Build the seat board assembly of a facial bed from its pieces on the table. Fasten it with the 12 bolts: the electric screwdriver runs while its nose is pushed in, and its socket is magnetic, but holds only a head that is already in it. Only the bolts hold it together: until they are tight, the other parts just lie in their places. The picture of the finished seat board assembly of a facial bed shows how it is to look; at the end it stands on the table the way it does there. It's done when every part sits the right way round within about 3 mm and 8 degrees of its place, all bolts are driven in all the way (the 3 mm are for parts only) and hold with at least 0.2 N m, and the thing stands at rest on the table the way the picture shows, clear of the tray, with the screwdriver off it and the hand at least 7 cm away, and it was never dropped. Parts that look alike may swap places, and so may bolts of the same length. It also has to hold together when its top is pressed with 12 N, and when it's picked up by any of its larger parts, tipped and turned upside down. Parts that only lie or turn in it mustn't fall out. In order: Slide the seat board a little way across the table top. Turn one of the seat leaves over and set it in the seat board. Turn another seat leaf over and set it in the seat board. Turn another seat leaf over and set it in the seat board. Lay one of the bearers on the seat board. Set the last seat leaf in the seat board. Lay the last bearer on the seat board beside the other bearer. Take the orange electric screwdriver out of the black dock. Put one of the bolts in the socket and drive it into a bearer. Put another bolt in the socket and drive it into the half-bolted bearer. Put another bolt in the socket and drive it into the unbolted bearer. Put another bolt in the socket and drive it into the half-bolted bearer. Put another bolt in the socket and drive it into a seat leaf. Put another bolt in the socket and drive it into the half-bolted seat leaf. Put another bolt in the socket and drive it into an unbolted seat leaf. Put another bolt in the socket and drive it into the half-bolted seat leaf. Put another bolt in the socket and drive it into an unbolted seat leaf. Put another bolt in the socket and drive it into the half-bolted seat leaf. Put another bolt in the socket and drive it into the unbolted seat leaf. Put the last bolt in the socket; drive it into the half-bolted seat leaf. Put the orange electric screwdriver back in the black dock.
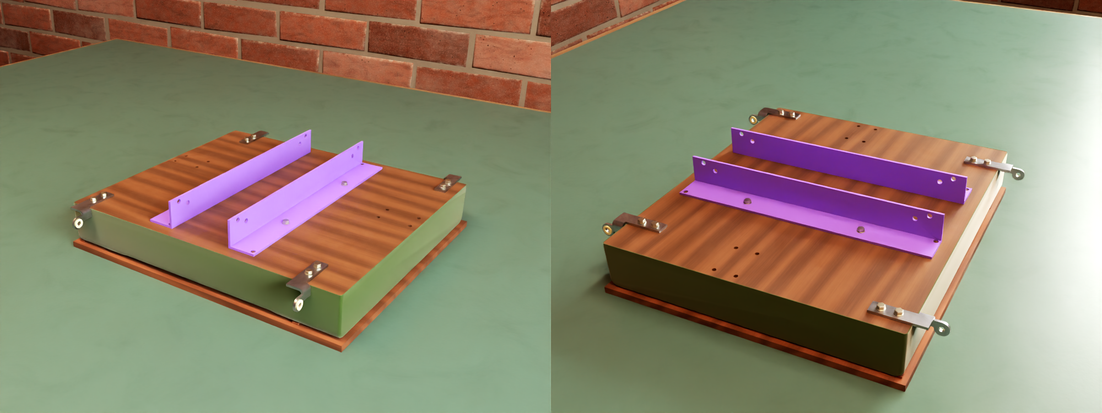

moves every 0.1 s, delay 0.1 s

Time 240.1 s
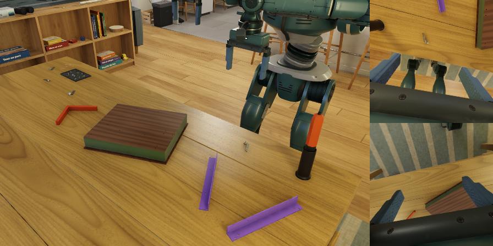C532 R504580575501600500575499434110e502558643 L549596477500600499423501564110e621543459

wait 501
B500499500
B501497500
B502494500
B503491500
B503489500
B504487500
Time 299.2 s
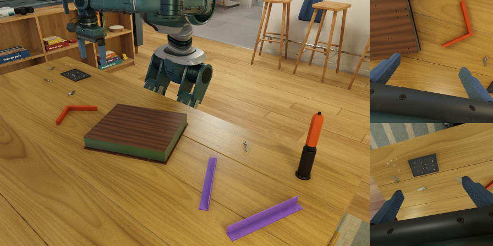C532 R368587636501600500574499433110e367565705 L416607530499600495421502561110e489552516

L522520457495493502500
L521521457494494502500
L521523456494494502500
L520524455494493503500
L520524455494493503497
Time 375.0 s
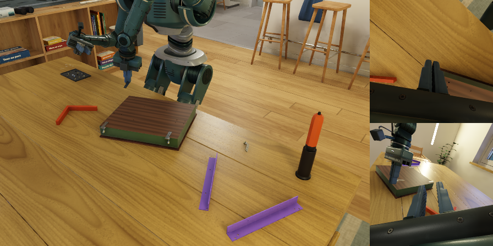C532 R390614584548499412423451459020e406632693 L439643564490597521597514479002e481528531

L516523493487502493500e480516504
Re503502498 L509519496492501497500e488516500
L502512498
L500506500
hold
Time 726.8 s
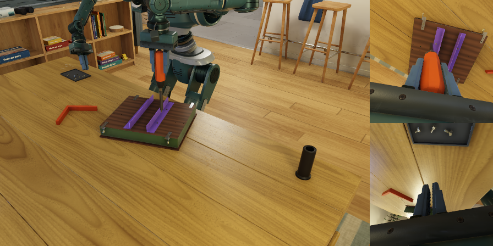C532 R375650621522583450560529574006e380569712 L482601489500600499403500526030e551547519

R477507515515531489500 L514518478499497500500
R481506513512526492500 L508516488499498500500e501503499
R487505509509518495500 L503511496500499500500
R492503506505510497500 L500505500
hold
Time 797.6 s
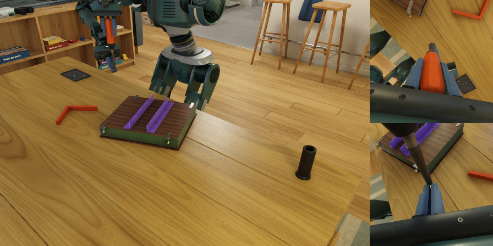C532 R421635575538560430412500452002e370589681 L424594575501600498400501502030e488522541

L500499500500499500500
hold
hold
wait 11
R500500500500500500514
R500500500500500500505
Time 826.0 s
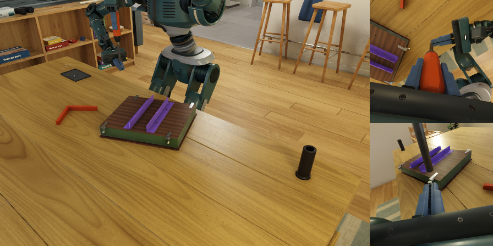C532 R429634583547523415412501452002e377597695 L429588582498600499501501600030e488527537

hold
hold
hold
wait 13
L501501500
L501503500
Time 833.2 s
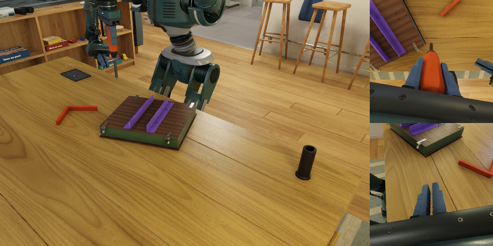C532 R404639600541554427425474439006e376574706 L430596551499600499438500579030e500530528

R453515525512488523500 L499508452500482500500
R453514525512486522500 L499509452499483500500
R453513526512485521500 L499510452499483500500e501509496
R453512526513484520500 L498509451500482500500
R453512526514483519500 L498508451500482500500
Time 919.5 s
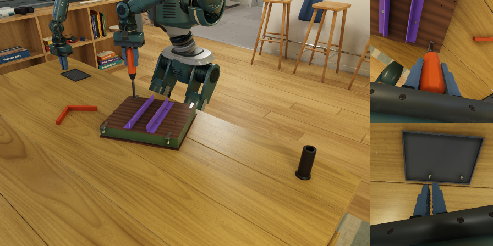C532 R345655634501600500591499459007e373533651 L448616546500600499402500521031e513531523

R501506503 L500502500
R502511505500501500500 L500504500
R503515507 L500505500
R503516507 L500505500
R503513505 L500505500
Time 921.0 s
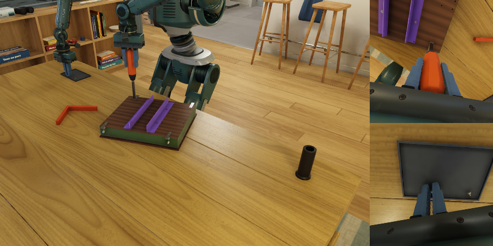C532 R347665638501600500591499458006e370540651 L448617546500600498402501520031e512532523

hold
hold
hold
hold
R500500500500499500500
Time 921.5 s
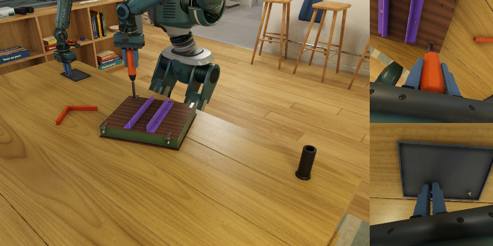C532 R347665638501600500591499458006e370540651 L448617546500600498402501520031e512532523

R501500501500497500500
R502500503500490500500e499499508 L501504500
R504500506500483500500
R505500507500478500500
R505500508500475500500 L500504500
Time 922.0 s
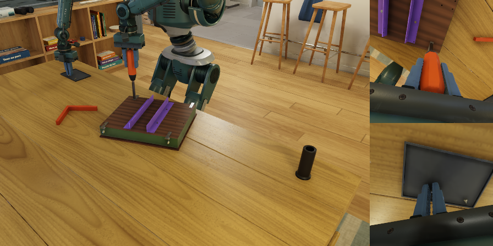C532 R348665640501600500597499476006e369540653 L448617546500600498402500520031e512532523

R504500506500481500500e498499511
R502501503500490500503
R501501501500496500500
R500500500500498500504
R500499500
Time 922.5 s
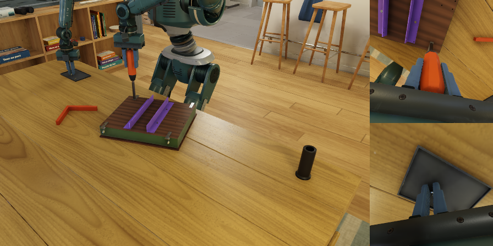C532 R350665642501600500600499500011e369540658 L448618546500600498402501520031e512532523

R500498500
R500494499501503500500
R500488497501507500500e504491504
R499483494500513500500
R498481492500520500500
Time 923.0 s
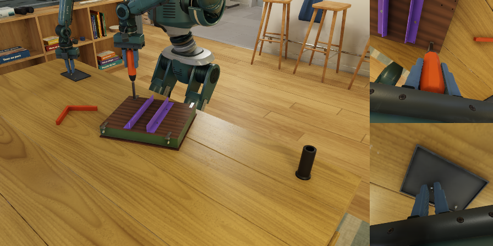C532 R350661641501600501600499493011e370537658 L448618546500600498402501520031e512532523

R497484491500520500500
R498489493500516500500
R498494496500510500500
hold
hold
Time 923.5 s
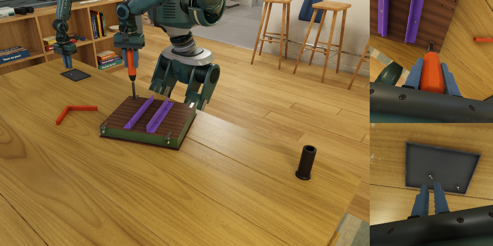C532 R349655638501600501594499466011e373531656 L448618546500600498402501520031e512532523

R500501500
hold
hold
hold
hold
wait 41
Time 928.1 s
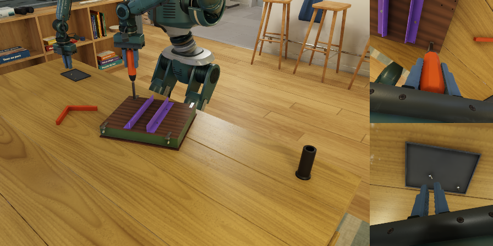C532 R349655638501600500594499466011e373532656 L448618546500600498402501520031e512532523

hold
hold
hold
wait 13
R500500500500500500503
R500502500
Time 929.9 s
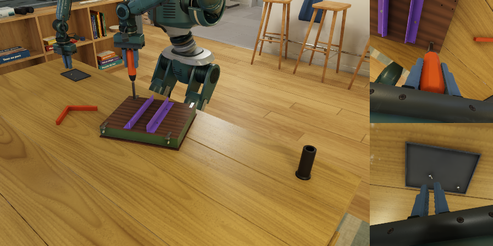C532 R349655638501600500594499466011e373532656 L448618546500600498402500520031e512532523

R500506499500499500494 L500501500
R500511499500497500500 L500498500
R500516499500496500500 L501494500
R501517499500497500500 L500489502500502500500e502492503
R501515499500498500500 L498480506500506500500
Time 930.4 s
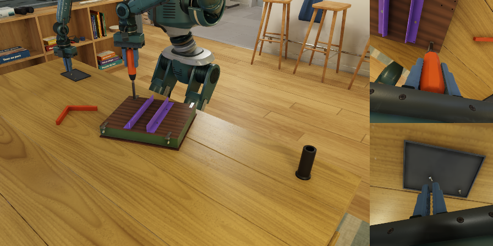C532 R349660638501600501595499469007e371535655 L448617546500600498402500521031e513532523

R500511500 L493476515500514500500
R500508499 L488476525500523500500
R499505499 L483476532500530500500
R499503500 L481476536500535500500e475493512
L480476537500537500500
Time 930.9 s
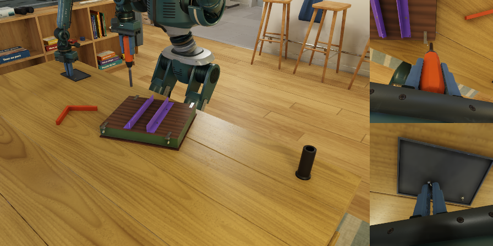C532 R349665637501600501596499471007e369540653 L443605556499600498414500552031e508528526

R500501500500500500497 L479476537500537500500
L480477537500536500500e473497516
L482478535500534500500
L485482530500528500500
R501501501500500500497 L490487522500520500500
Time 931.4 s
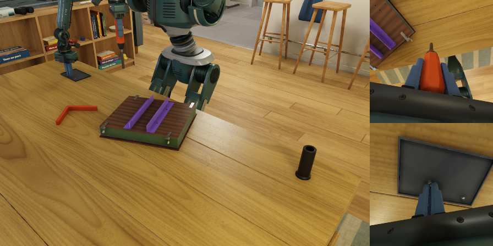C532 R349665637501600501596499471002e369540653 L433592576499600499466501594031e493525535

L494493512500511500500
L498497504501504500500
R500499500
R500495500 L500499500500500501500
R501489502499497500500
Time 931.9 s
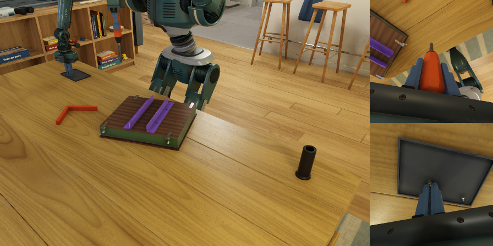C532 R349665637501600501596499471002e370540653 L430589582499600500486500599031e489526537

R502484505498492499500
R504481510496483499500
R506482515494475499500
R510485517492469499500
R513488516491466500500
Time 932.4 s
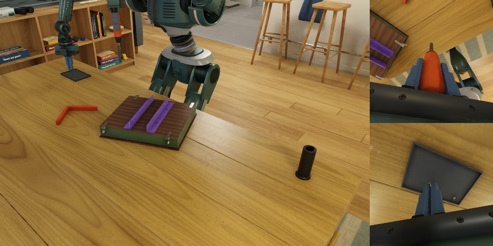C532 R350657641502600495600498495002e371534666 L429589582498600499486500599031e489526537

R515491512490465501500e509506558
R518494507489465502500 Le500497502
R520496502488465503500
R521497498487465504500
R523499495486466505500
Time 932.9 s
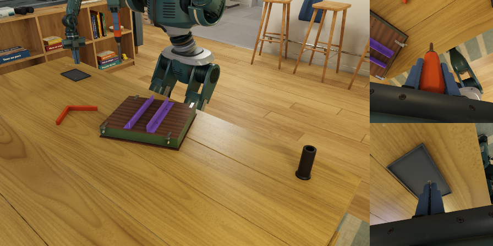C532 R359652648508597478582506557002e376537695 L429589582498600499486500599031e489525538

R525500491485467506500
R526500487484467508500
R527500484483468509500
R528500482483469510500
R528500480482470511500
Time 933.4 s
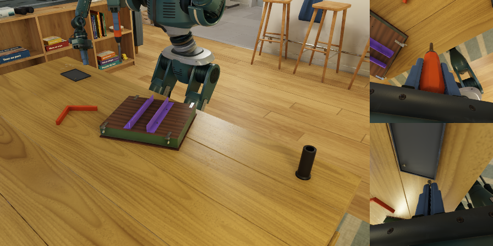C532 R372652642515589458531536588002e382546711 L429589582498600499486500599031e489525538

R528499478481470512500
R528497476480471513500
R528495473480472515500
R529494471479473516500
R529492471478474517500
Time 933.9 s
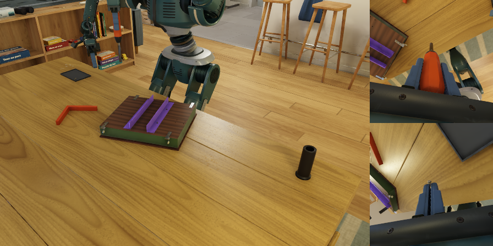C532 R387651630524575439472566570002e383557715 L429589582498600499486500599031e489525538

R528492471478476518500
R529490471477477519500
R529488472477478519500
R528487472477479520500
R529486471476480521500
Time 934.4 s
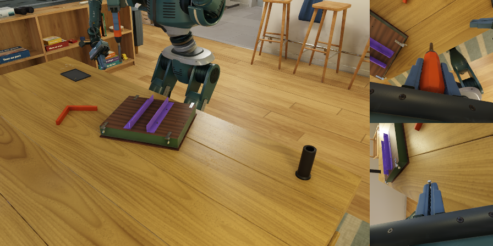C532 R402647613533556424428567518002e381569713 L429589582498600499486500599031e489525538

R529485471475481521500
R528483472474482522500
R527482475475484521500
R526483477476486520500
R521485481479490517500
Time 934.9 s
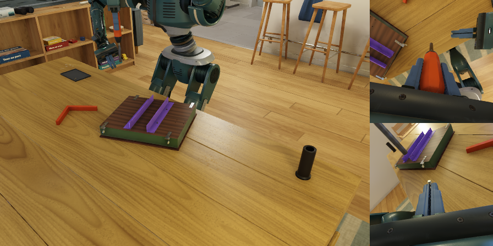C532 R417638597543533416410528466002e380584709 L429589582498600499486500599031e489525538

R515489487485493512500
R508494493492496507500
R503497498
hold
R500500500
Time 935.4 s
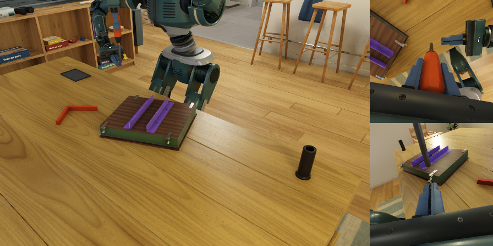C532 R424632591547522415412501452002e382593706 L429589582498600499486500599031e489525538

hold
hold
hold
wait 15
R502501498 L500498500500503500500
R504501495 L500496500500505500500
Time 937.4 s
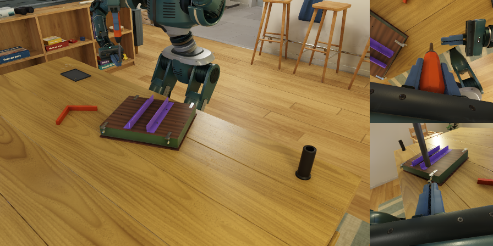C532 R424632591547523415412501452002e382593706 L429589582498600499486500599031e489525538

R505502491 L499497500500506500500
R506503488 L499498500500506500500
R507504486 L499500500
R507504487 L500501500500501500500
R505502491
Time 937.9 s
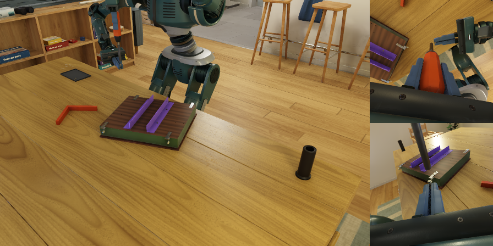C532 R427634585547522415412501452002e380597700 L429589582498600499495500600031e489526537

R503501494
R502501497
hold
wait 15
L500500500
L500502500
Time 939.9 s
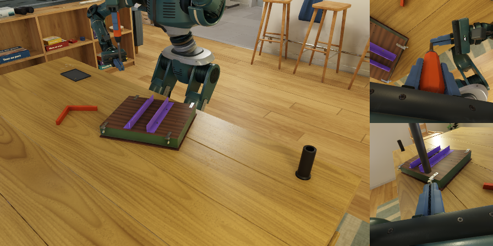C532 R429635582547523415412501452002e379599697 L429589582498600500495500600031e489526537

L501505501
L502507501
L502508500
L501507499
L501505499500499500500
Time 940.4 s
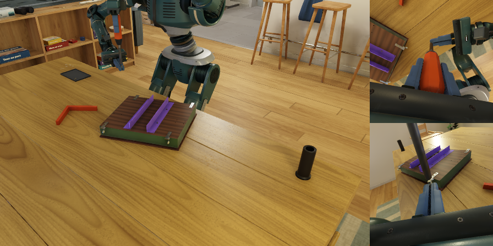C532 R429635583547522415412501452002e379599697 L430592582498600499495500600031e488527537

L501503499500497500500
R500499500 L500501500500493500500
L500500500500489500500
L501500500500487500500e502493504
L501500500500486500500
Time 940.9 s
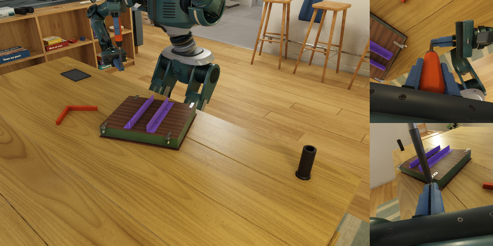C532 R429635582547523415412501452002e379598696 L430594582498600499485500599031e488527536

L501500500500486500500
L500501500500488500500
L500501501500493500500
L500501501500499500500
L501501500500502500500
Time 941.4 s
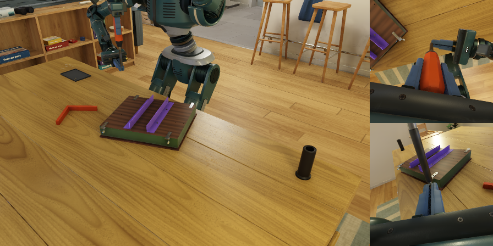C532 R429635583547523415412501452002e378598696 L430594582498600499464500593031e489525538

L501501500500503500500
L501501500500503500500
hold
hold
hold
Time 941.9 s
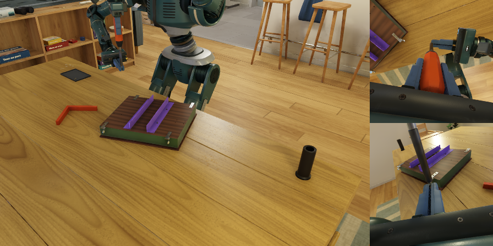C532 R429635583547523415412501452002e378598696 L430594582498600499467500595031e489525538

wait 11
L500500500
hold
hold
L500500501
hold
hold
R500501501500500500500 L500500500501498500500
L500499500501494500500
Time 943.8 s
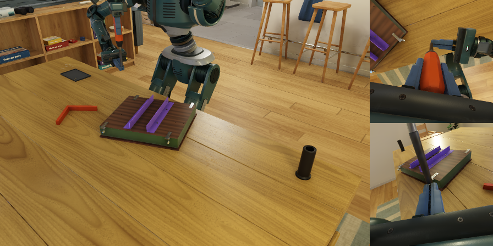C532 R429634582547522415412501452001e379598696 L430594582498600499467501594031e489525538

L500499500500488500500
L500499500500482500500
L500499500500478500500e501491506
L500499500500476500500
L500499500499475500500
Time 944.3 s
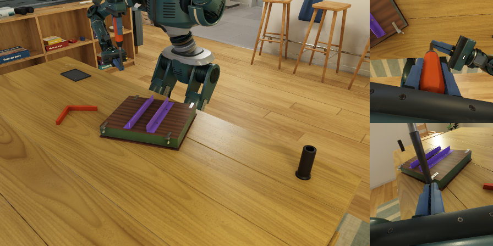C532 R429634583547522415412501452001e379599697 L430594582499600499437500577031e490522540

L501499500500474500500
L500499500500475500500e502490508
L500499501500475500500
L500498501499475500500
L500499501500475500500
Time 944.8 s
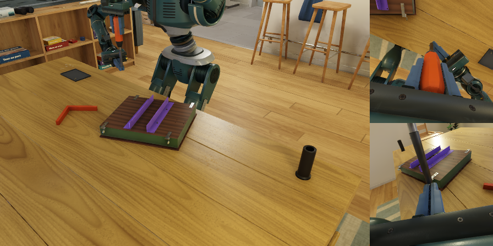C532 R429634583547522415412501452001e379599697 L431594583499600498410500543031e490518543

L500499500500475500500
L500499500500475500500e501491509
L500499500500479500500
L500499500500484500500
L500499500500492500500
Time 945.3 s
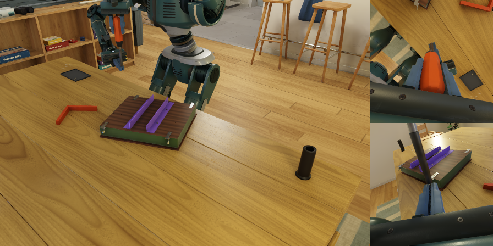C532 R429634583547522415412501452001e379599697 L431594583500600498400500501031e491514546

L500499500500499500500
L500499500500503500500
L500500500500504500500
hold
hold
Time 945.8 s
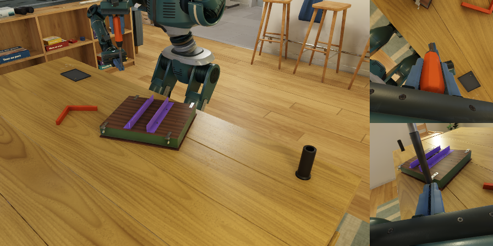C532 R429635583547523415412501452002e379599697 L431594583500600498400500500031e491514547

hold
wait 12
R500500500500500500515 L500499500
R500500500500500500505
R500500500
hold
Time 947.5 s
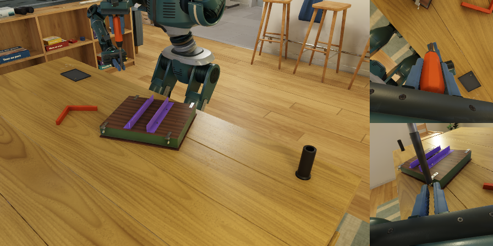C532 R429634583547523415412501452005e379598697 L431594583500600498400500500031e491514546

R500500500500500500504
L500497500
R500500501 L501495500
R499499503 L500491500
R497498506 L500490500
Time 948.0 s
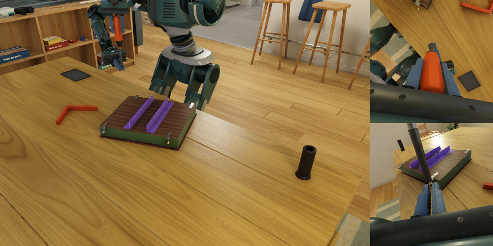C532 R429634583547523415412501452005e379598697 L431593583500600498400500500031e491514546

R495497509 L500492500
R494496511 L500495500
R495497509 L500497500
R497499505
R499499502
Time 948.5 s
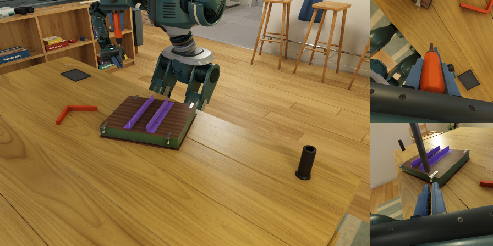C532 R426633587547523415412501452005e380596702 L431590583500600498400500500031e492513547

hold
hold
hold
hold
hold
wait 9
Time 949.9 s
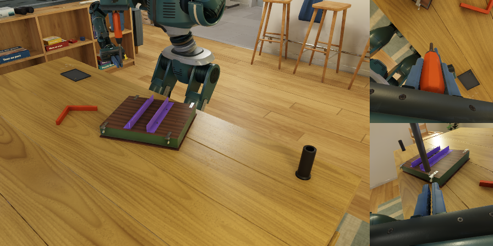C532 R426633588547523415412501452005e380595703 L431590583500600498400500500031e492513547

hold
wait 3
R495502502500499504500 L505500497
R489505505501497510500 L512501493500501500500e511497495
R481507509502494518500 L523504485500502500500
R473510514503492526500 L533506479500502500500
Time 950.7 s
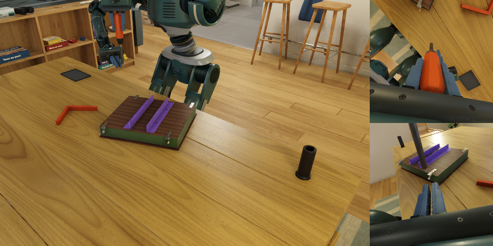C532 R424634589547526416414495450005e379592703 L433591582500600498400500501031e494513545

R467512516504489531500 L538507476500503500500e537500480
R464513518504486532500 L541507474500503499500
R462515518505484532500 L541507473500503499500
R462516517506483532500 L542507473500503499500e546508483
R462514517507481530500 L542507473500503500500
